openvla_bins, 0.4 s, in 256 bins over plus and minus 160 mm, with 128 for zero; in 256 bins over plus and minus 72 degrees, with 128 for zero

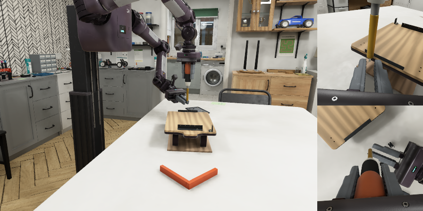R 148 -146 1151, 0 97 24, -80 -15 58, 34. L 140 -19 1197, 47 44 -77, -88 11 -47, 12. Base. Camera 395, 1 -97 -25

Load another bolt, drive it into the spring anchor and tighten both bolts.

126 125 109 128 123 127 1 116 118 148 129 128 128 116 128 128 128
